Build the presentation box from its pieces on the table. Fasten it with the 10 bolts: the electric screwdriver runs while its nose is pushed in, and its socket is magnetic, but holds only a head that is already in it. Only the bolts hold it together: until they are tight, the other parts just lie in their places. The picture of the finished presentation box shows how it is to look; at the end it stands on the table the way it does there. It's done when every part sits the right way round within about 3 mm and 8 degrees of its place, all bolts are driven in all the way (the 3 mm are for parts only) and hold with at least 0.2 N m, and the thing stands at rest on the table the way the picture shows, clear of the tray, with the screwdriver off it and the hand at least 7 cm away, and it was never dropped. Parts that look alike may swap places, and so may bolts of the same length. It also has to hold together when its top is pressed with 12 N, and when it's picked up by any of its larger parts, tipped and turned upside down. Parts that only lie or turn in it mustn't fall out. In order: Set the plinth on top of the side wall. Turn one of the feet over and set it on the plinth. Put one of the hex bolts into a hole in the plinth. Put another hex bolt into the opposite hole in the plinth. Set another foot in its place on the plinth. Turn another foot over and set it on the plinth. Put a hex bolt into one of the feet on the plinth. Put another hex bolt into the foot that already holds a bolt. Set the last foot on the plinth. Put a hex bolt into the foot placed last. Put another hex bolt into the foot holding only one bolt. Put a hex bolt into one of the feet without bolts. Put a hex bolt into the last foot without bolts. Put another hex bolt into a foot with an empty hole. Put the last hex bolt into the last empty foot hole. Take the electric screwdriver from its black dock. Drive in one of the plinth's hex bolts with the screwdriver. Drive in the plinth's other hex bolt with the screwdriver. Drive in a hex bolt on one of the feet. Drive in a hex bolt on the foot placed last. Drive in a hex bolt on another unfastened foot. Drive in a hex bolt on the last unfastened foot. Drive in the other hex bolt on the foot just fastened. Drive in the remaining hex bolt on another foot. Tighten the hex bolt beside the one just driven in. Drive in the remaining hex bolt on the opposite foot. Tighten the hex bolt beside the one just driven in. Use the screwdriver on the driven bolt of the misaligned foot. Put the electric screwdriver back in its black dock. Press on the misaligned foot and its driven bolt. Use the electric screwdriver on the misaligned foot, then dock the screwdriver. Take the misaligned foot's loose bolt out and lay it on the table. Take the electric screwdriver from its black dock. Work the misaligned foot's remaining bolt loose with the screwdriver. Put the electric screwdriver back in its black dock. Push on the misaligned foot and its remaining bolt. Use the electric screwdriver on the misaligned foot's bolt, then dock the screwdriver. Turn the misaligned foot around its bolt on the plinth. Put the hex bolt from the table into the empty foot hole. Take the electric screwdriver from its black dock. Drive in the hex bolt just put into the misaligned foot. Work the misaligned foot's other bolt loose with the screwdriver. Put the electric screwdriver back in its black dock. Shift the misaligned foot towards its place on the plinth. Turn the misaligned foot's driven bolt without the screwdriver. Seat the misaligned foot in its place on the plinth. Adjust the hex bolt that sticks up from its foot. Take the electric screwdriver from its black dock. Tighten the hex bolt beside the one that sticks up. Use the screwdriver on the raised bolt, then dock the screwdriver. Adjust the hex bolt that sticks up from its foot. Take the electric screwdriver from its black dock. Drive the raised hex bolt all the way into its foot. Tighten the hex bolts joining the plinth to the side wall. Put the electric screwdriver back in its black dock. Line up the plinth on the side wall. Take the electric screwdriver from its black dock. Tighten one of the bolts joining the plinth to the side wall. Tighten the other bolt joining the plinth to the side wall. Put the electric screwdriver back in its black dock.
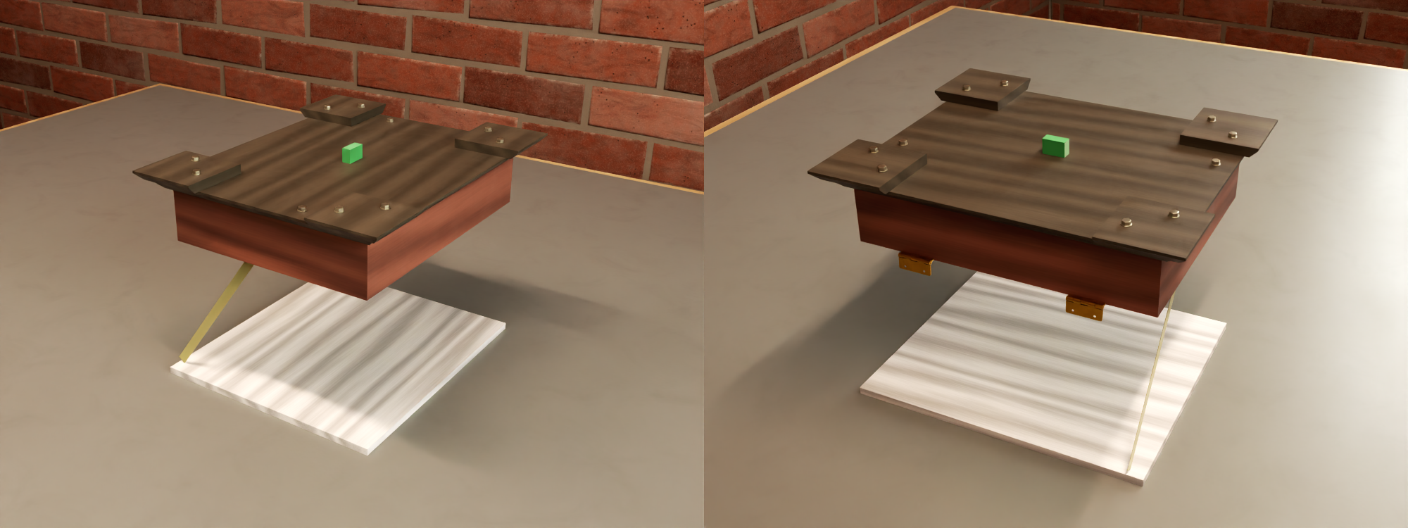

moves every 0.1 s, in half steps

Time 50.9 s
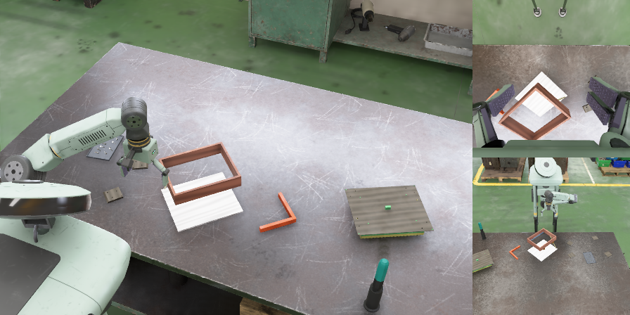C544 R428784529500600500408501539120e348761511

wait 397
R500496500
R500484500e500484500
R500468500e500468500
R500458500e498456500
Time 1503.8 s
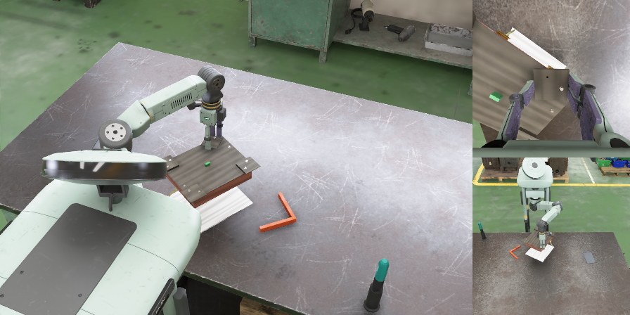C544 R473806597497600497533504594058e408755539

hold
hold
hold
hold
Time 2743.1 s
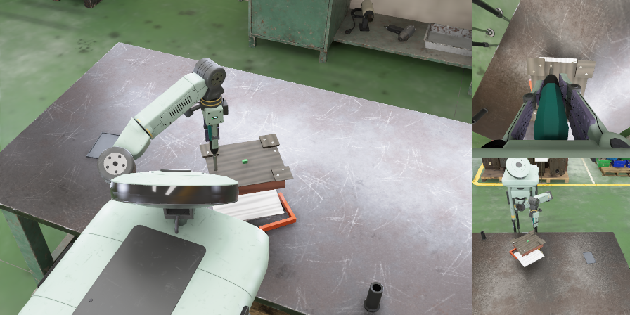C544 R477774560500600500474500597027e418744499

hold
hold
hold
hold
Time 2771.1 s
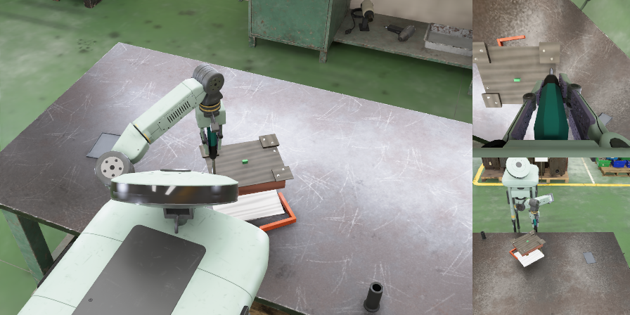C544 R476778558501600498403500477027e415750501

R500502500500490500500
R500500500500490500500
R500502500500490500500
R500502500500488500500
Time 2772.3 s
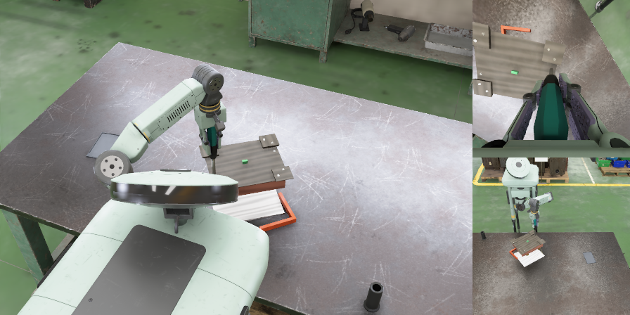C544 R476778558501600499410500456027e415747499

R500500500500490500500
R500500500500488500500
R500500500500488500500
R500500500500490500500
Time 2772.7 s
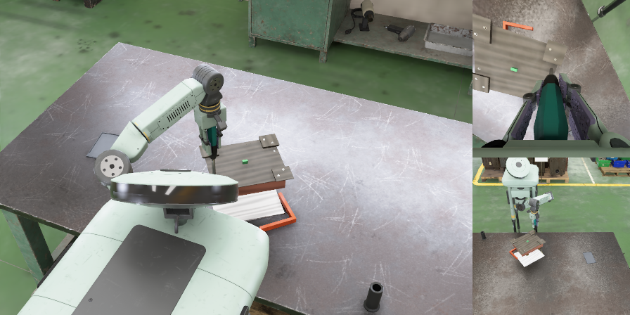C544 R476778558501600499414500449027e415746499

R500500500500490500500e497510507
R500500500500490500500
R500500500500490500500e498518511
R500500500500490500500
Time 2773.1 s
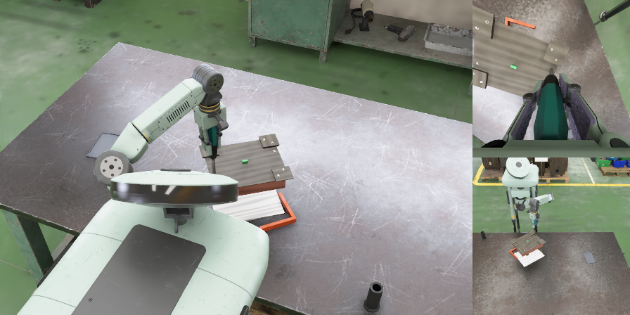C544 R476778558501600499417500444027e415748500

R500500500500490500500
R500500500500490500500
R500500500500490500500
R500500500500490500500
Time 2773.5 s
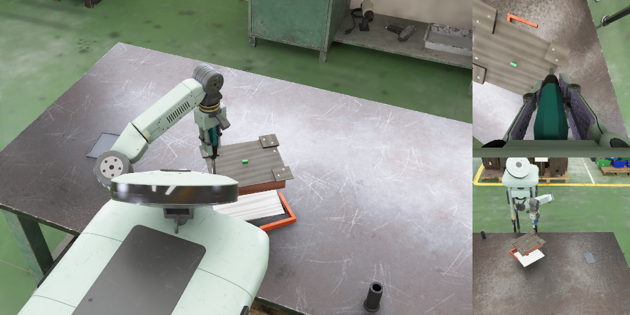C544 R476778558501600499422500437027e415748500

R500500500500488500500
R500500500500488500500
R500500500500490500500
R500500500500490500500
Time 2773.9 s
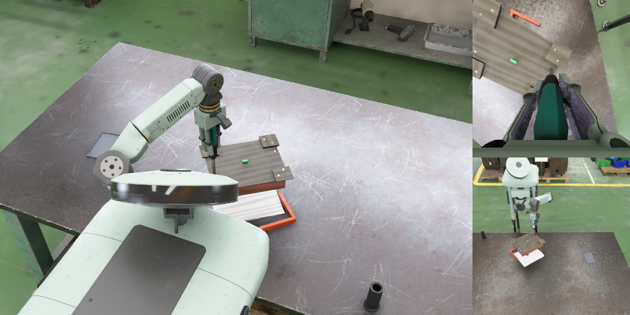C544 R476778558501600499427500431027e415747500

R500502500500490500500
R500502500500490500500
R500500500500490500500
R500500500500490500500
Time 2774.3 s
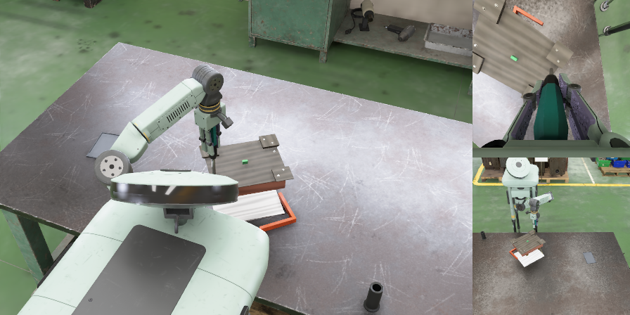C544 R476778558501600499433500426027e415747499

R500500500500490500500
R500500500500490500500
R500500500500490500500e499510504
hold
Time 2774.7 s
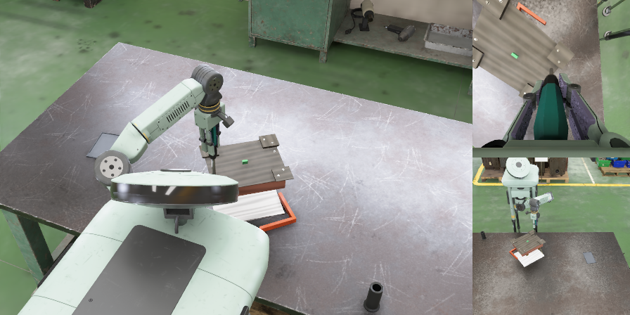C544 R476778558502600499438500422027e415747499

hold
hold
hold
hold
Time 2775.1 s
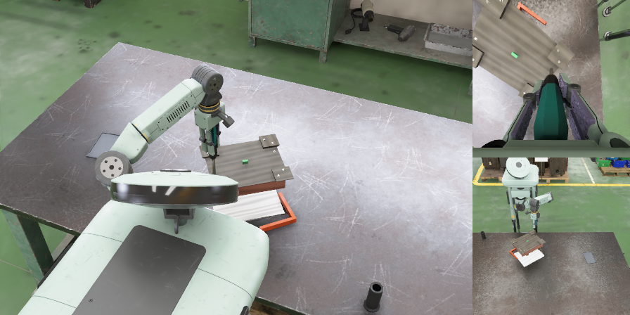C544 R476778558502600499438500421027e415748499

hold
hold
hold
hold
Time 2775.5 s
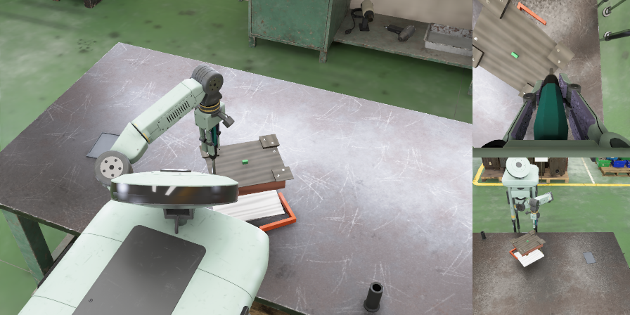C544 R476778558502600499438500421027e415748499

hold
hold
hold
hold
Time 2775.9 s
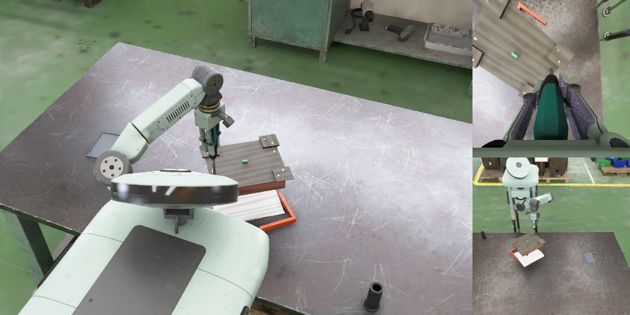C544 R476778558502600499438500421027e415748499

hold
hold
hold
hold
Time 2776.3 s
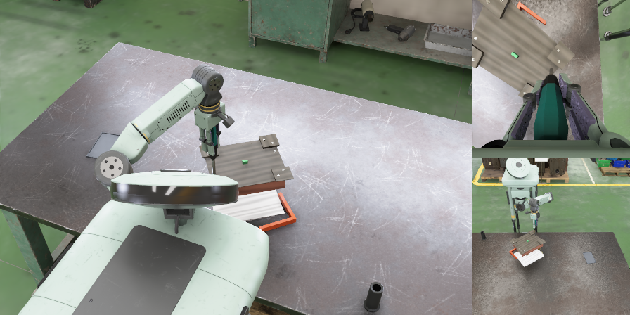C544 R476778558501600499438500421027e415748499

hold
hold
hold
hold
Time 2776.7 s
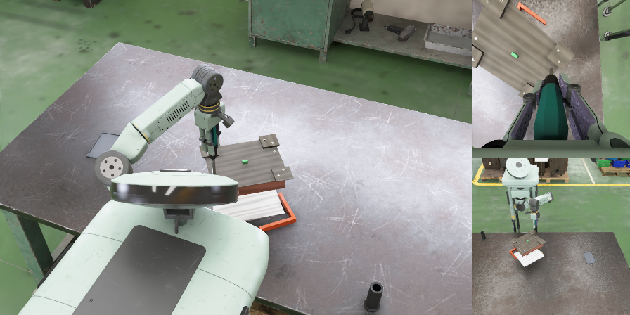C544 R476778558502600499438500421027e415748499

hold
hold
hold
hold
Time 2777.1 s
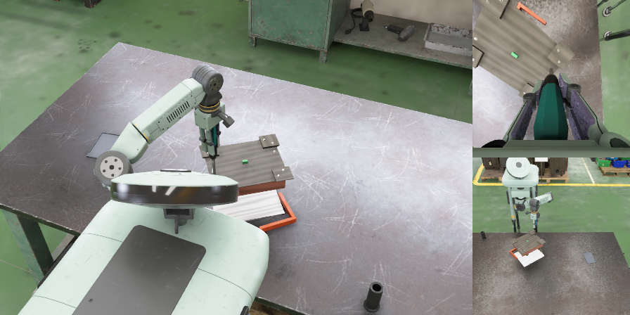C544 R476778558501600499438500421027e415748499

hold
hold
hold
hold
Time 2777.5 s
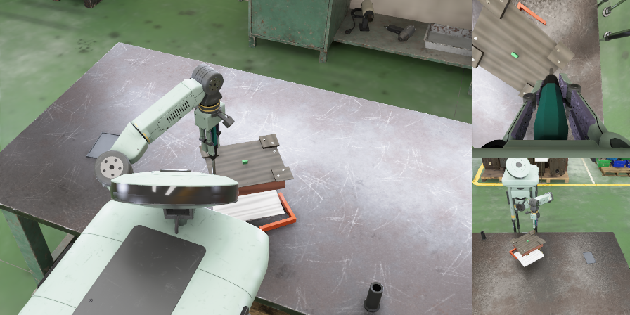C544 R476778558501600499438500421027e415748499

hold
hold
hold
hold
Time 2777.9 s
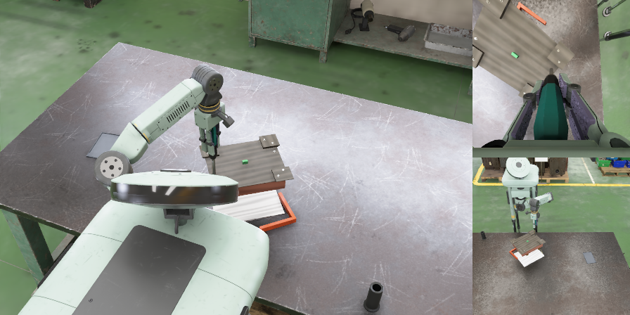C544 R476778558502600499438500421027e415748499

hold
hold
R500500500500498500500
R500502500500494500500
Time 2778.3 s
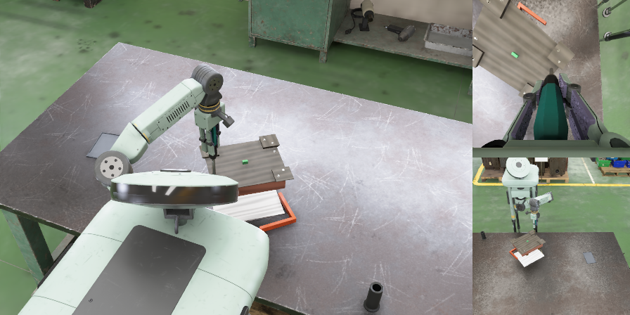C544 R476778558502600499439500421027e415748499

R500502500500490500500
R500502500500488500500
R500502500502490500500
R500502500500490500500
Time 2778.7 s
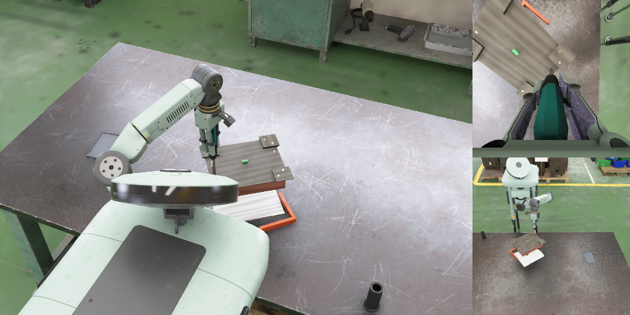C544 R476778558502600499444500417027e415747499

R500502502500490500500
R500502502500488500500
R500502500500488500500
R500502500500490500500e497508505
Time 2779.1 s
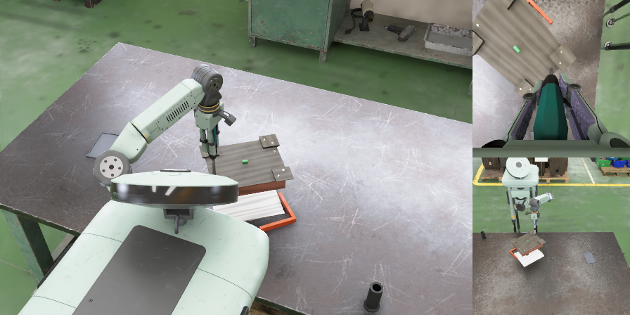C544 R476778558502600499452500412027e415746498

R500502500500490500500e498516511
R500502500500490500500
R500502500500490500500e499512508
R500502500500490500500
